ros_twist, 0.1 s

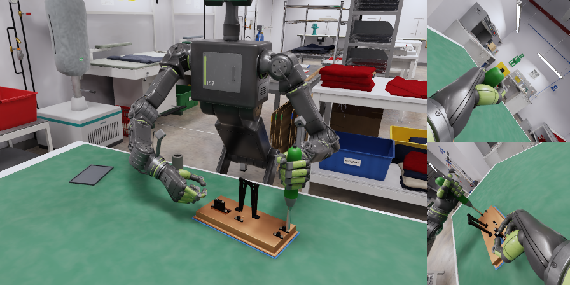R 503 158 86, -60 73 -34, 80 56 -20, 5, tips 18 33 106, 18 62 108, 6 43 74, -10 40 66, -21 39 59. L 570 367 225, 85 -52 7, -51 -85 -13, 0, tips 35 -63 103, 20 -36 70, 5 -35 69, -9 -31 65, -22 -30 63. Base. Camera 1270 567 562, -83 -42 -36, -46 89 1

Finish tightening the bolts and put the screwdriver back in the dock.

right_twist: {linear: {x: 0.000, y: 0.000, z: 0.000}, angular: {x: 0.00, y: 0.00, z: 0.00}}
right_gripper: {position: 0.004}
right_thumb: {thumb_x: 0.000, thumb_y: 0.000, thumb_z: 0.000}
right_index: {index_x: 0.000, index_y: 0.000, index_z: 0.000}
right_middle: {middle_x: 0.000, middle_y: 0.000, middle_z: 0.000}
right_ring: {ring_x: 0.000, ring_y: 0.000, ring_z: 0.000}
right_little: {little_x: 0.000, little_y: 0.000, little_z: 0.000}
left_twist: {linear: {x: -0.002, y: 0.000, z: -0.013}, angular: {x: 0.00, y: 0.00, z: 0.00}}
left_gripper: {position: 0.000}
left_thumb: {thumb_x: 0.000, thumb_y: 0.000, thumb_z: 0.000}
left_index: {index_x: 0.000, index_y: 0.000, index_z: 0.000}
left_middle: {middle_x: 0.000, middle_y: 0.000, middle_z: 0.000}
left_ring: {ring_x: 0.000, ring_y: 0.000, ring_z: 0.000}
left_little: {little_x: 0.000, little_y: 0.000, little_z: 0.000}
cmd_vel: {linear: {x: 0.000, y: 0.000}, angular: {z: 0.00}}
